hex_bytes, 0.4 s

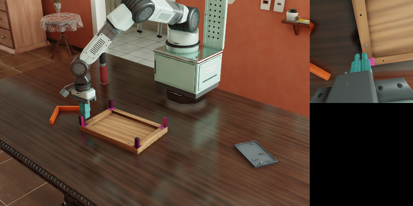R -298 763 1385, -1 100 0, 81 1 -59, 5. Camera 815, 0 46 89, 100 0 0

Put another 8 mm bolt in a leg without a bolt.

7C082C8167E08037D6F15
